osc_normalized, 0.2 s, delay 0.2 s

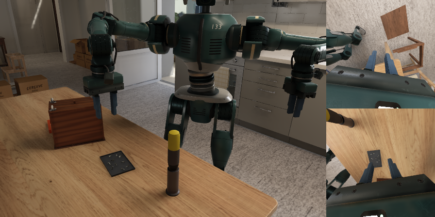R 587 -211 274, 0 -1 -100, 82 -58 0, 41. L 279 381 231, 0 0 -100, 89 46 0, 24. Base. Camera 1206 174 577, -88 -28 -38, -31 95 1

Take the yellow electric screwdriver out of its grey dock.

[-0.029, 0.245, -0.022, -0.001, -0.001, -0.041, -0.13, 0.000, 0.000, 0.000, 0.000, 0.000, 0.000, 0.56, 0.000, 0.000, 0.000]
